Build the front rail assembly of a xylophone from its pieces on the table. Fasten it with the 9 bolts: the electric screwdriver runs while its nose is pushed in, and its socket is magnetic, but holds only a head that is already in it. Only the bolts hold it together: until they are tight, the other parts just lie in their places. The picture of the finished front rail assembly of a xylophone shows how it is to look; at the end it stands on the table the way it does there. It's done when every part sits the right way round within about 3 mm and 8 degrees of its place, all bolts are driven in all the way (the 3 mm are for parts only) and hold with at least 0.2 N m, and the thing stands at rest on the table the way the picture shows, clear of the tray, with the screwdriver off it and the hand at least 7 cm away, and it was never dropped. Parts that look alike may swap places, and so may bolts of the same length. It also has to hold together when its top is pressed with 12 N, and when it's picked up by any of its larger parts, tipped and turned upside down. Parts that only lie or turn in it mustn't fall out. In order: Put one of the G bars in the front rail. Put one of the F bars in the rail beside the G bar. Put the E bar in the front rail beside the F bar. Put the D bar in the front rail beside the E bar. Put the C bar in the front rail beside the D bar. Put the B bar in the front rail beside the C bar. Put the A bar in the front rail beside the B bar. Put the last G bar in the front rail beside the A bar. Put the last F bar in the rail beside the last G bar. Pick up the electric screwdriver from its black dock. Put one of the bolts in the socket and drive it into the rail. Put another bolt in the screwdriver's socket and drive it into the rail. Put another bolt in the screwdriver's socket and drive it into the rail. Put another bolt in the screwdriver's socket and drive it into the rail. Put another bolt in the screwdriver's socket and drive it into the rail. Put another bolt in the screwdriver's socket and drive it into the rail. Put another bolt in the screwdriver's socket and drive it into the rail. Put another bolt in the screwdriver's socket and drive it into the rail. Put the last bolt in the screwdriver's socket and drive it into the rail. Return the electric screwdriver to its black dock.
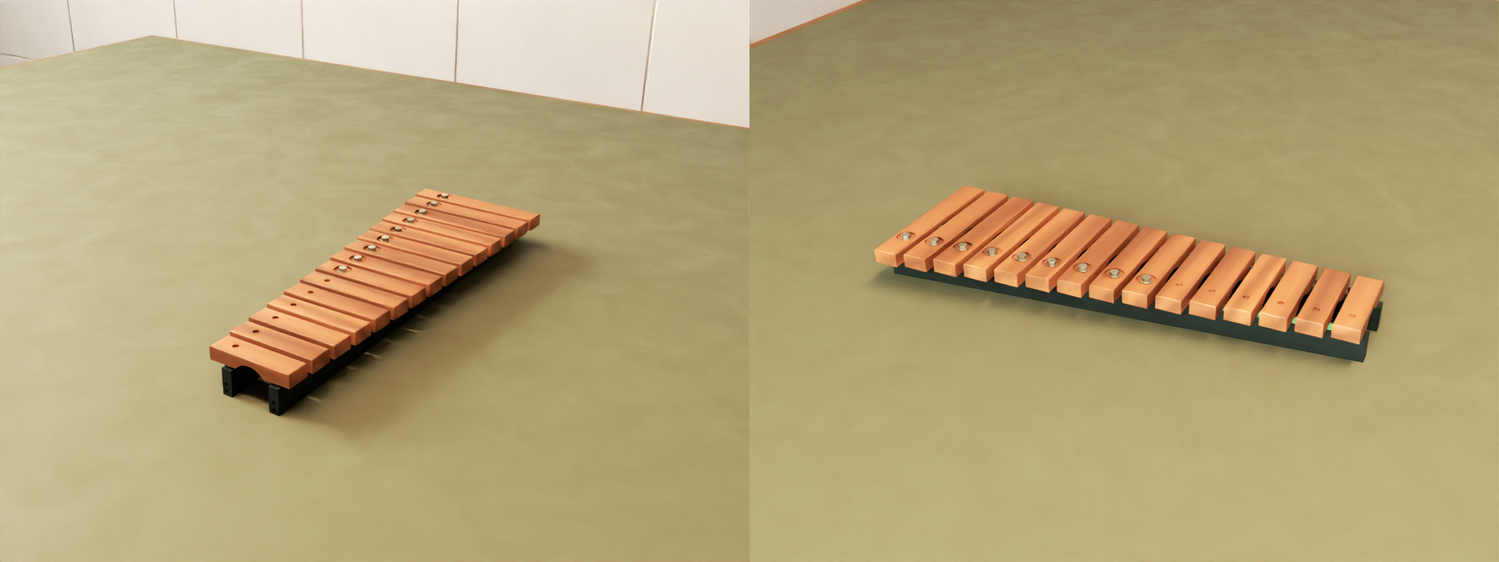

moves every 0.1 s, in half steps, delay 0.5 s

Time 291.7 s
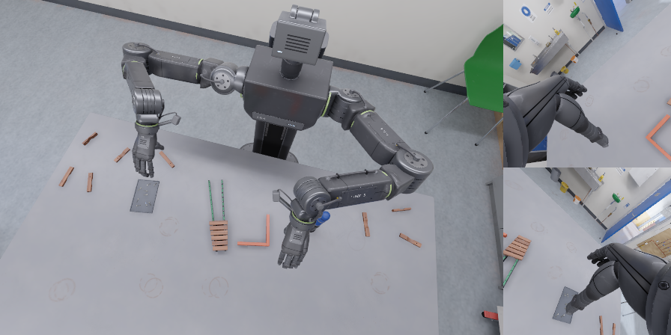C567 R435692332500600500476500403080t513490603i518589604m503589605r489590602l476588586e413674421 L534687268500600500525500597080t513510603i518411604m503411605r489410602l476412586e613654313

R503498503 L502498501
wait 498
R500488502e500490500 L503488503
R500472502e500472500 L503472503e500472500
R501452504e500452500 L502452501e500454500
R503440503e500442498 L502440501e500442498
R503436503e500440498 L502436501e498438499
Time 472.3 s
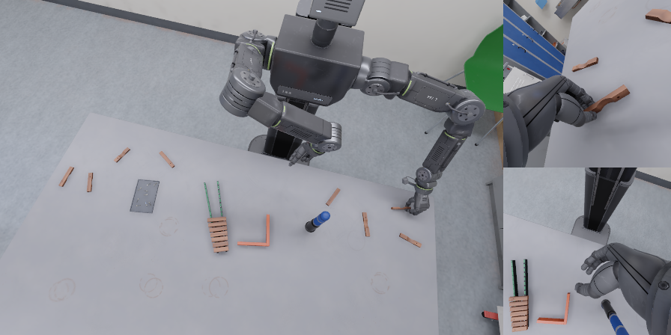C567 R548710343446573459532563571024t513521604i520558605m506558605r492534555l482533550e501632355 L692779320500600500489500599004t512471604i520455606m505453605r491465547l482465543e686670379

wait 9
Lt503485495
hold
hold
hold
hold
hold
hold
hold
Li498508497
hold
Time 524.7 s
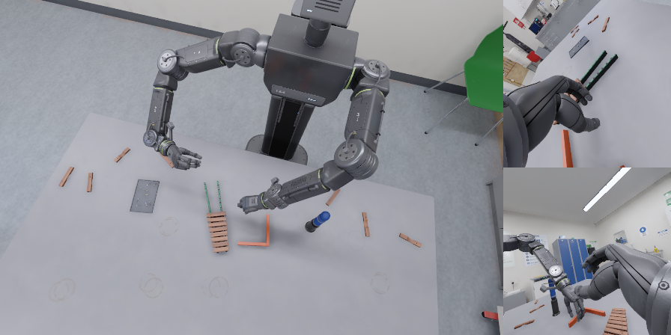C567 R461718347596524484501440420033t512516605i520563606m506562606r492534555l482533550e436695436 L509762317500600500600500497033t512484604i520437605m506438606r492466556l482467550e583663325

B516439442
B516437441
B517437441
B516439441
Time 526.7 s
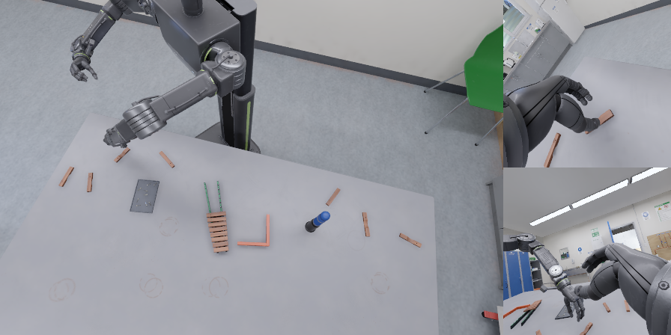C567 R345718438571523434457440432033t512516605i520563606m506562606r492534555l482533550e373695527 L369762386500600500582500443033t512484604i520437605m506438606r492466556l482467550e434663353

hold
hold
hold
hold
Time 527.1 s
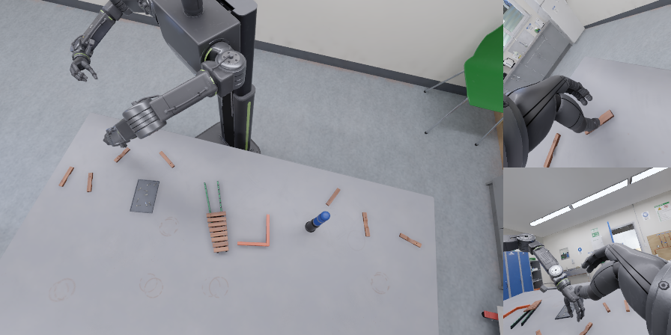C567 R345718438572523434457440432033t512516605i520563606m506562606r492534555l482533550e373695527 L369762386500600500582500443033t512484604i520437605m506438606r492466556l482467550e433663353

hold
hold
hold
hold
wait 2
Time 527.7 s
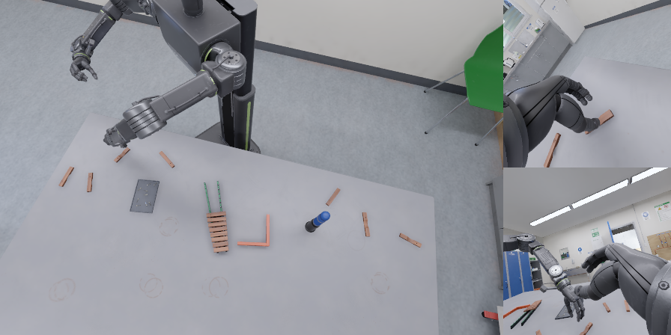C567 R345718438572523434457440432033t512516605i520563606m506562606r492534555l482533550e373695527 L369762386500600500582500443033t512484604i520437605m506438606r492466556l482467550e433663353

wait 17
L502508500
L502524500
L500542502500502500500
L499558502
L497564505e504576507
L499560504
L501550504
L502540501
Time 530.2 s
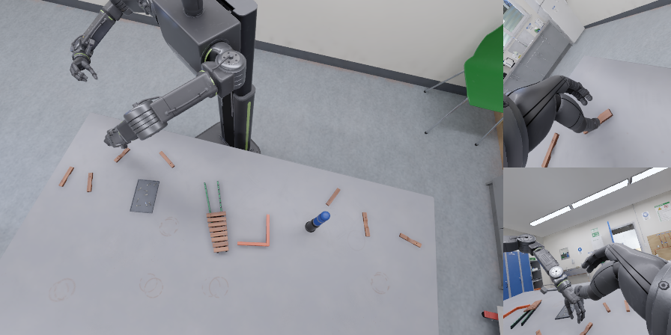C567 R345718438572523434457440432033t512516605i520563606m506562606r492534555l482533550e373695527 L369765386500600500582500443033t512484604i520437605m506438606r492466556l482467550e433664353

L502528500
hold
hold
hold
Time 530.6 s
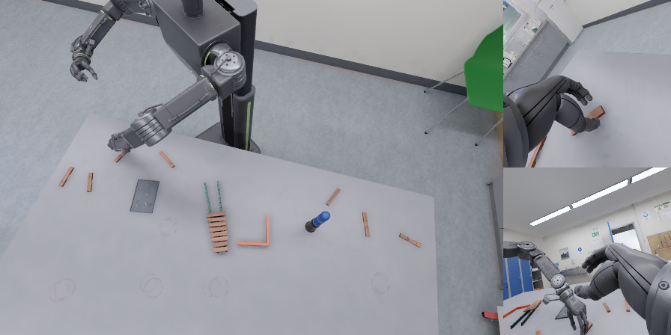C567 R345718438571523434457440432033t512516605i520563606m506562606r492534555l482533550e373695527 L368775386500600500582500442033t512484604i520437605m506438606r492466556l482467550e434676354

Lt501499500i500501500m499501500
Lt500495500i500505500m500505500
hold
Lt500495500i500505500m500505500
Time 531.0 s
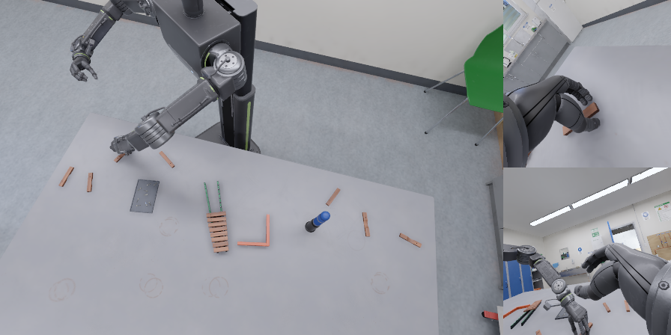C567 R345718438572523434457440432033t512516605i520563606m506562606r492534555l482533550e373695528 L368780387500600500582500442033t512484604i520437605m506438605r492466556l482467550e434682355

Lt500495500i500506500m500505500
Lt500495500i500506500m500505500
L502500501t500494500i500506500m500505500
Lt500494500i500506500m500505500e506510499
L502498501t500493500i500506500m500505500
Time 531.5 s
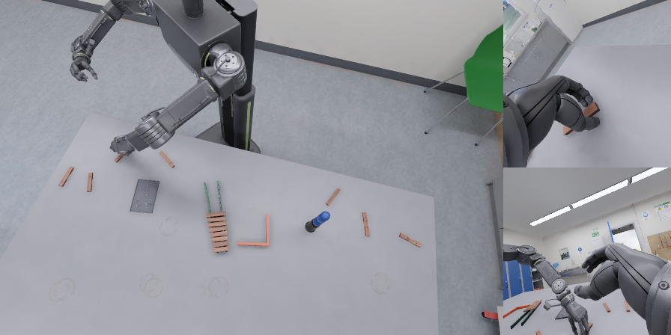C567 R345718438572523434457440432033t512516605i520563606m506562606r492534555l482533550e373695527 L368780386500600500582500442027t513481605i520441606m506442605r492466556l482467550e435682355

Lt500492500i500506500m500505500
Lt500497499i500507499m500501499
Lt500494498i499503499m500502499
Lt501488497i499504498m499505498r500500499l500500499
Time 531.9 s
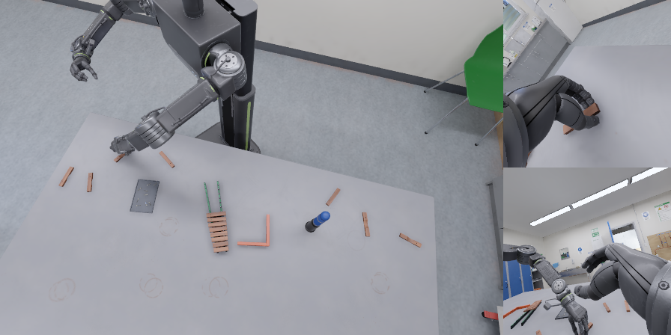C567 R345718438572523434457440432033t512516605i520563606m506562606r492534555l482533550e373695527 L368780386500600500582500442019t512480605i520447606m506448605r492466556l482467550e434682355

Lt502482495i498505498m499507497r500500497l500500498
Lt502481494i498507497m499508496
Li498508497l500500498
Lt502483495r500500498l500500498
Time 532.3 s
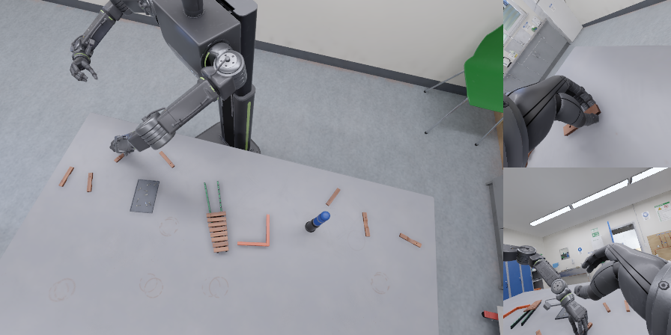C567 R345718438572523434457440432033t512516605i520563606m506562606r492534555l482533550e373695527 L368779386500600500582500442013t512477606i521452606m506450606r492466556l482467550e435682355

Li499509497r500500498
Lr500500498l501500498
Lr500500498
Lr500500498l500499498
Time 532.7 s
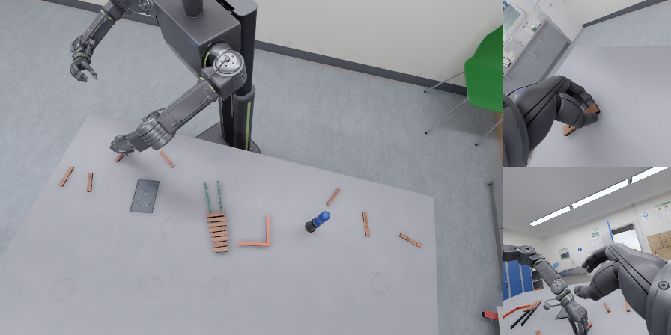C567 R345718438572523434457440432033t512516605i520563606m506562606r492534555l482533550e373695527 L368780386500600500582500442011t512475605i520451606m505450606r492466553l482467548e435682355

Lr500500498l500500498
Lr500499498
Ll500499499
Ll500499499
Lr499499499
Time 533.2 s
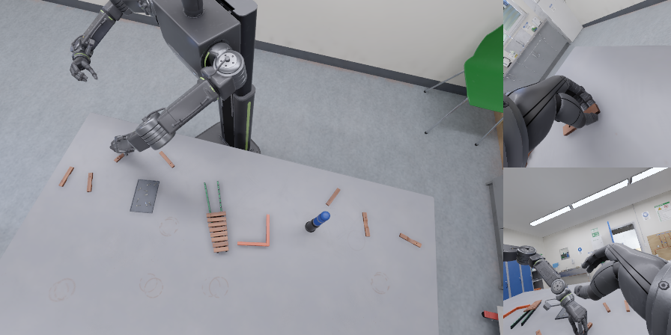C567 R345718438572523434457440432033t512516605i520563606m506562606r492534555l482533550e373695527 L368780387500600500582500442011t512475605i520451606m505451605r492467551l483467546e435682355

Ll500499499
hold
Lr500499499
hold
hold
Lr500499500
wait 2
Lm500508497
R508498498499502496500 L502490500
R517498494496510491500 L502472500
R526500489492516484500 L505448503502500500500
R535498485488520478500 L511426512506500500500e503438479
R539498482485522475500 L522414528513496501500
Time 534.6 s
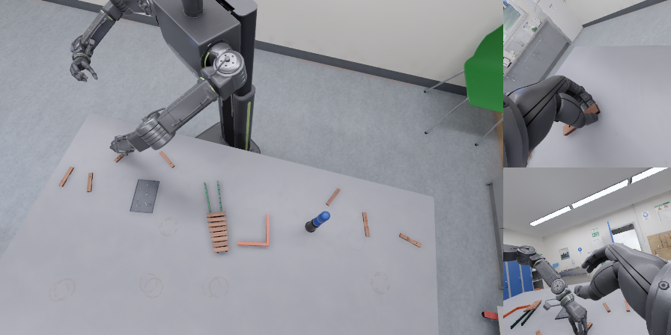C567 R345718438572523434457440432033t512516605i520563606m506562606r492534555l482533550e373695527 L368779386500600500582500442011t512475605i520451606m505451605r492464547l482465542e435682355

R543498481485524473500 L539410548521492501500
R541498481485524473500 L553410563527490501500
R541498483487524472500 L561410569531488500500
R541498483487524472500 L562410571535488501500e525440475
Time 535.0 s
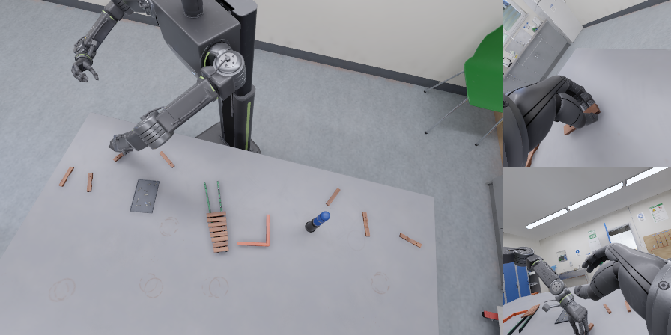C567 R347718437569519430451441436033t512516605i520563606m506562606r492534555l482533550e374695529 L368776386500600500582500442011t512475605i520451606m506450606r492464547l482465542e435678354

R541498483487524472500e558544508 L562408573537488501500e528448474
R541498483485524475500 L560406571539488500500
R543500481485524475500 L558404572541486500500
R541498481485524475500 L550400568542484502500
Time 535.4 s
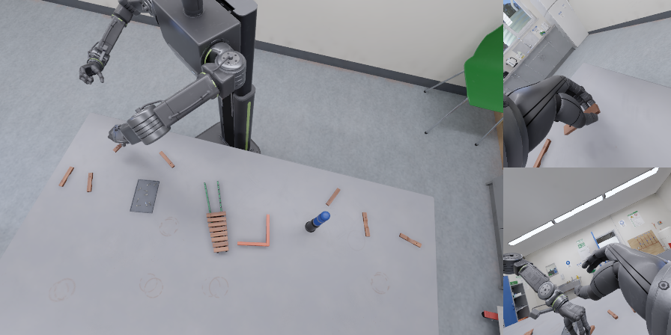C567 R353717433561502421434445448033t512516605i520563606m506562606r492534555l482533550e380699532 L373761394499600510584506446011t512475605i520451606m506450606r492464547l482465542e436664350

R539498484488522476500 L542404559544484501500
R532498488491518480500 L532410554544486501500e545516459
R521498493 L520418545544486501500
L510424539544484501500
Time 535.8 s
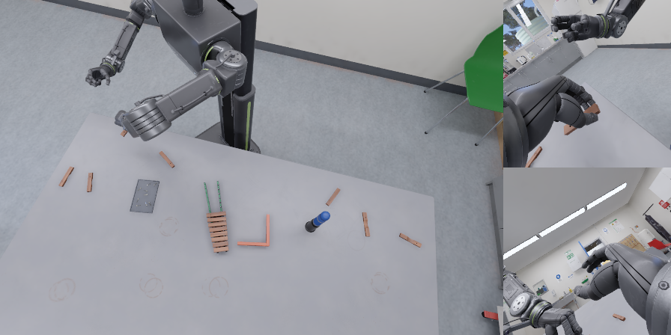C567 R359717430548486413420453463033t512516605i520563606m506562606r492534555l482533550e390706534 L383745406496596529587517455011t512475605i520451606m506450606r492464547l482465542e440653346

L499430529544484501500
L489434521546484503500
L478438512544484503500
L469444502544484503500
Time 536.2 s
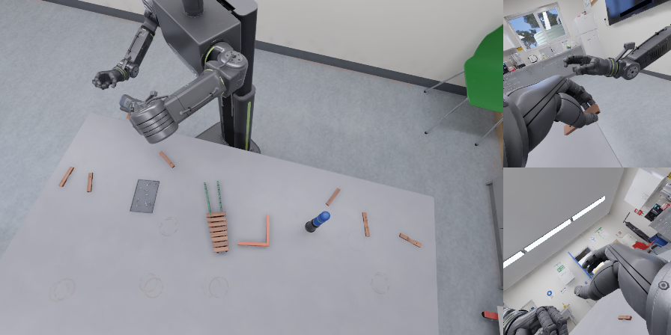C567 R365716427533474409410464477033t512516605i520563606m506562606r492534555l482533550e402714533 L390729418492586551591527469011t512475605i520451606m506450606r492464547l482465542e446649341

L461448493544484503500
L455454485544482503500
L449458480544482501500
L449462478542482502500
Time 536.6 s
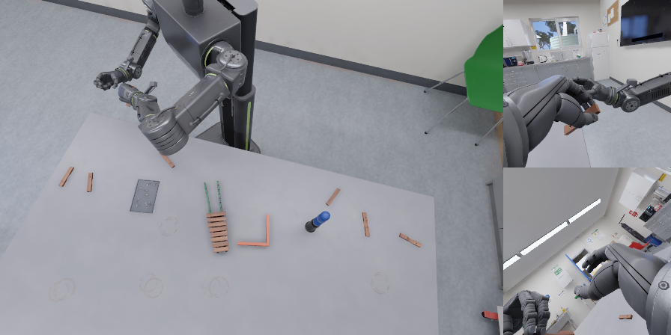C567 R366717427531472409408465479033t512516605i520563606m506562606r492534555l482533550e404715532 L391717423487573567593533483011t512475605i520451606m506450606r492464547l482465542e453656336

L453468479535486501500
L467476484527488501500
L481486490
L495494497507496502500
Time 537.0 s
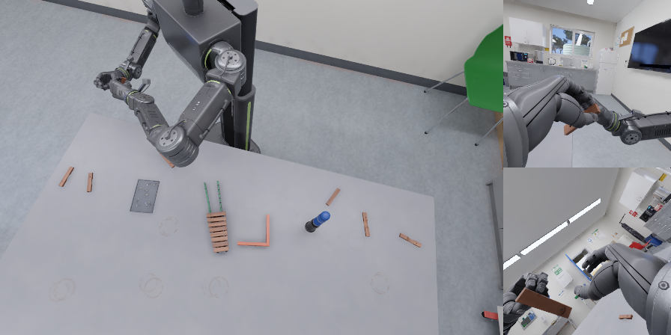C567 R366716427531472409408465479033t512516605i520563606m506562606r492534555l482533550e404715532 L384706424478551583593537502011t512475605i520451606m506450606r492464547l482465542e458669333

Lt503483495
Lm499509496
hold
Lt502483495m499508496
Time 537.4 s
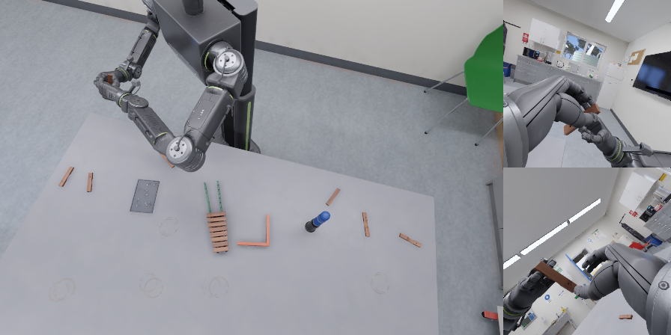C567 R366716427531472409408465479033t512516605i520563606m506562606r492534555l482533550e404715532 L375700421470532590592535518011t512475605i520451606m506451606r492464547l482465542e461682334

hold
hold
hold
hold
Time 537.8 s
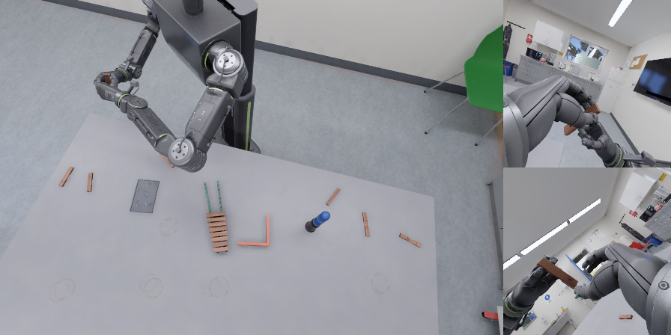C567 R366716427531472409408465479033t512516605i520563606m506562606r492534555l482533550e404715532 L374699420469529590591535520011t513475605i520451606m506451606r492464547l482465542e461684335

L502498500
hold
Lt501483495
hold
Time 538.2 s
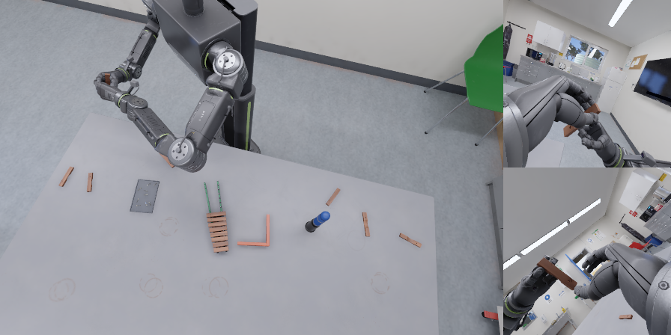C567 R366716427531472409408465479033t512516605i520563606m506562606r492534555l482533550e404715532 L374699420469529590591535521011t513475605i520451606m505451605r492464547l482465542e461684335

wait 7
R507496494498500500500
R514492482
R519488470
R524486463500498502500
R522488463
R517490469
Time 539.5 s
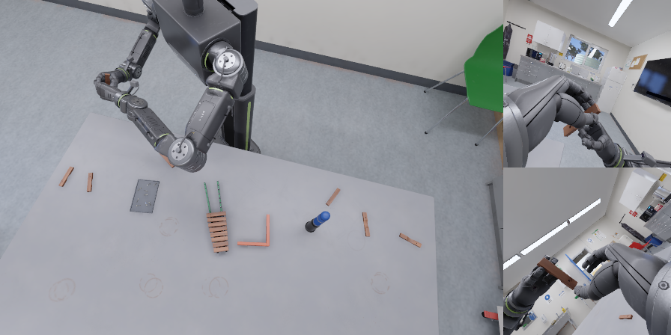C567 R366716427531472409408465479033t512516605i520563606m506562606r492534555l482533550e404715532 L374699420469529590591535520011t513475605i520451606m505451605r492464547l482465542e461684335

R511492479500500500500
hold
hold
Li498509497
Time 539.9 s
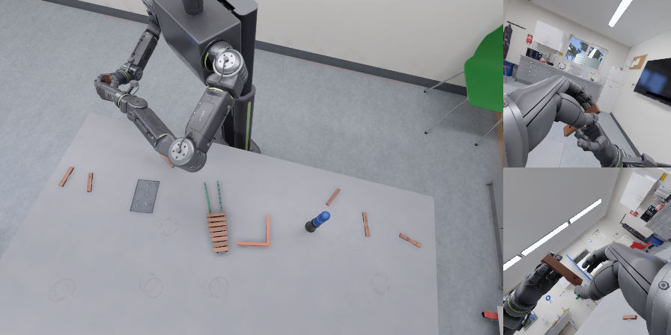C567 R368715423531472409409465480033t512516605i520563606m506562606r492534555l482533550e405718530 L374699420469529590591535521011t513475605i520451606m505451605r492464547l482465542e461684335

Rt500503500i500496500m500497500
Ri500497500m500498500 Lt501483495
Rt501508499i500495499m500496499r500500499
Rt501513497i500493498m499494498r500500497l501500498
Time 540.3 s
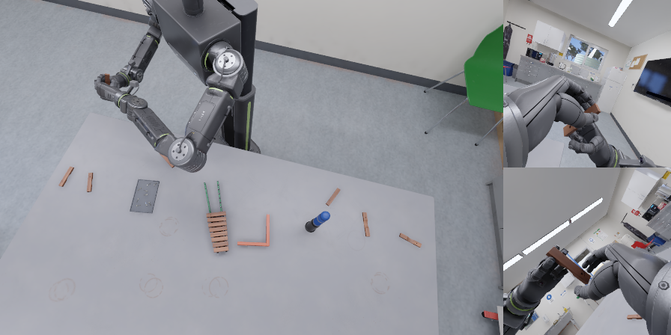C567 R370714418532472409409465479033t512516605i520563606m506562606r492534555l482533550e406720527 L374699420469529590591535521011t513475605i520451606m505451605r492464547l482465542e461684335

Rt501515497i499492498m499492498
Rt501511497 Lm500507497
Rt501507498i499495499m500495499r500500498l501500498 Li498509496
Rt501507498i500494499r500500498
Rm500495499r500500498l500500498
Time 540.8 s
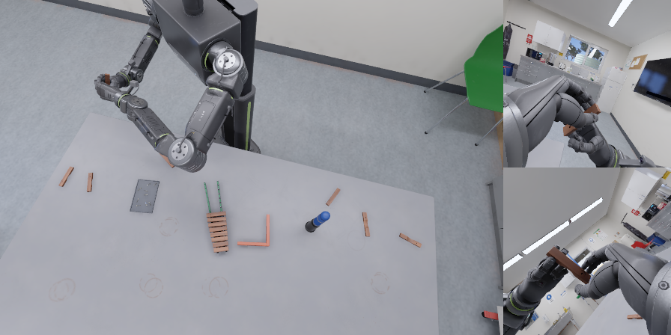C567 R370714418532472409409465479027t512519604i520559606m506560605r492534555l482533550e406720527 L374699420469529590591535520011t513475605i520452606m505451605r492464547l482465542e461684335

Rt500508498r500500498l500500498
Ri499494499m500495499r500500498
Rt500509497r500500498l500501498
Rt501510497m500494498r500501498
Ri499493498
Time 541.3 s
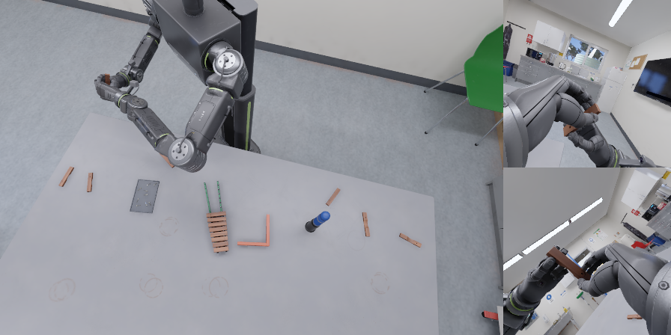C567 R370714418532472409409465479012t513529603i519554604m505554604r492534551l483533547e406720527 L374699420469529590591535521011t513475605i520452605m506451605r492464547l482465542e461684335

Rl500501499
Rr499501499
hold
hold
Rr500501499
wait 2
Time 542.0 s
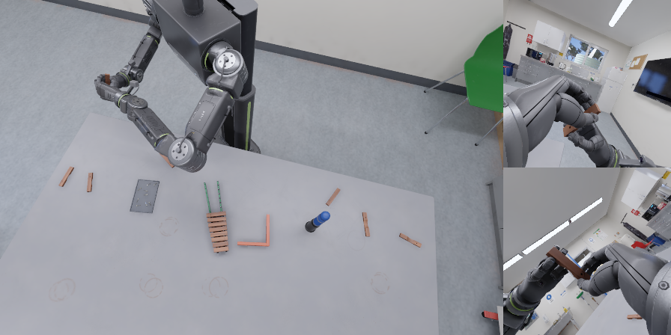C567 R370714418532472409409465479012t513529603i519553605m505553605r491535547l482535543e406720527 L374699420469529590591535521011t513475605i520452605m506451605r492464547l482465542e461684335

hold
hold
Li498508497
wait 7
Ri500494498
hold
hold
hold
hold
hold
Lt500482494
hold
hold
hold
Lm499507497
hold
hold
hold
hold
hold
hold
Lt500485496i499507498m499506498
Lt500494498i500503499m500503499
Lt500501500i500499500m500499500
Lt500501500
Lt500499500
Lt500499500
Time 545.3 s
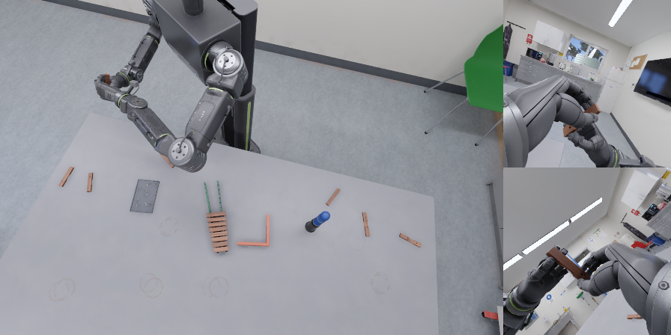C567 R370714418532472409409465479012t513529603i520553605m505553605r492536547l482535543e406720527 L374699420469529590591535521011t512475605i519451605m506451605r492464547l482465542e461684335

Lt500502500i500497500m500497500
Lt500506499i500493500m500491499r500500501l500501501
Lt500505499m500493500r500502505l500502504
Lt500502499m500495500r500501503l500501503
Lt500498500m500499500r500502505l501501505
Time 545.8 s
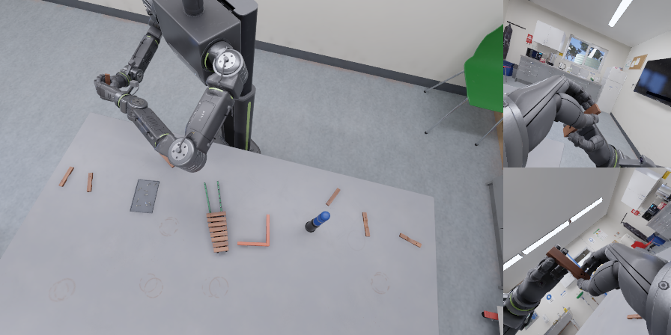C567 R370714418532472409409465479012t513528603i520553605m505553605r492536547l482535543e406720527 L374699420469529590591535521015t513477605i520450606m506450606r492464547l482465542e461684335

L504498499t500501500i500495500m500496500r500501504
L505498497t500502500m500496500r500501504l500501503
L510494481r500500502
R502502501 L514488465r500500501l500500501
R499512494505500505500 L518484456r500500501l500500501
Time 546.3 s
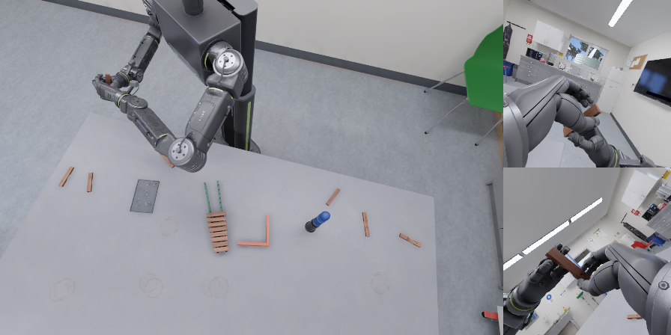C567 R370714418532472409409465479012t513528603i520553605m505553605r492536547l482535543e406720527 L374699420469529590591535521026t512482605i520443606m506443605r492465550l482466545e461684335

R497522486515498509500 L519484454
R497530474524496514500 L514490465
R499536463534494520500
R501538456537494524500 L505498495
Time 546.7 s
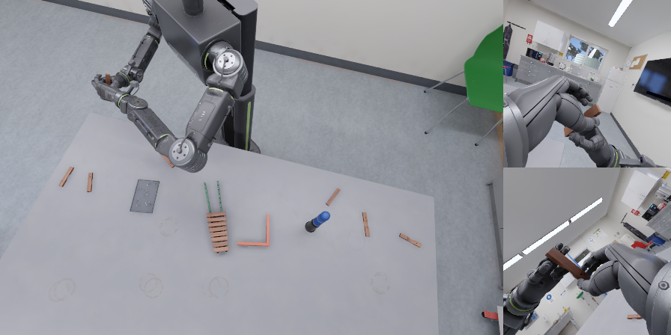C567 R370714418532472409409465479012t513528603i520553605m505553605r492536547l482535543e406720527 L375699419469529590591535521031t512483604i520439606m506439605r492466555l482467549e462684334

R499538455539494525500
R500538452539494525500
R500540452541494524500
R500540452541494524500 L502498501
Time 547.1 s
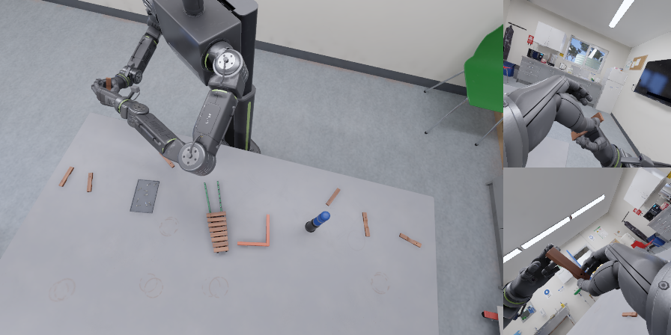C567 R370717416534479408411463476012t513528603i520553605m505553605r492536547l482535543e403719527 L377696412468529590591535521032t512483604i520438606m506438605r492466555l482467550e470685332

R500540452541494524500
R500540452541494524500
R501540454541494524500
R500540452541494524500
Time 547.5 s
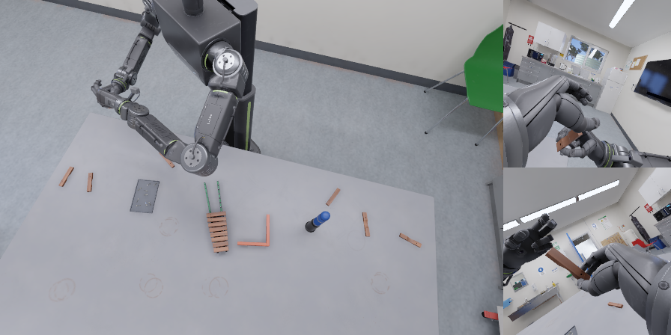C567 R370725408538505408417457464012t513528603i520553605m505553605r492536547l482535543e396718524 L377696411469529590591535520032t512483604i520438606m506438605r492466555l482467550e471685331

R500542451539494525500
R499540449539494525500
R500540451539494525500
R500536451542494526500
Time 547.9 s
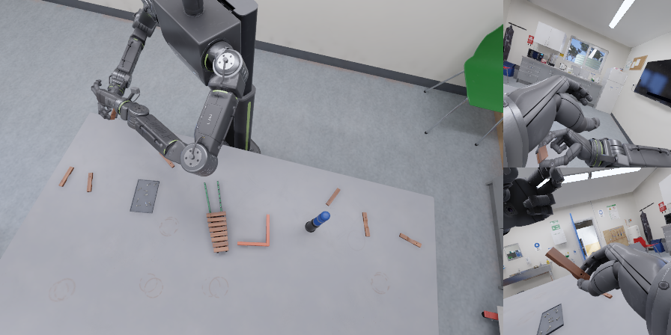C567 R369733400539532414425456450012t513528603i520553605m505553605r492536547l482535543e388717519 L377696411469529590591535521032t512483604i520438606m506438605r492466555l482467550e471685331

R502538450541494524500
R502538450541494524500
R504540450539494525500
R504540450539494525500
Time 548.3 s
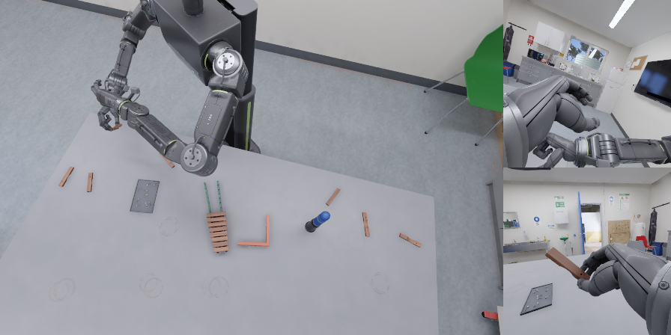C567 R369742391536556425433459438012t513528603i520553605m505553605r492536547l482535543e379715511 L377696411469529590591535521032t512483604i520438606m506438605r492466555l482467550e471685331

R504540450539494525500
R503540448539494525500
R505540447541494524500t502511497
R505540447541494524500
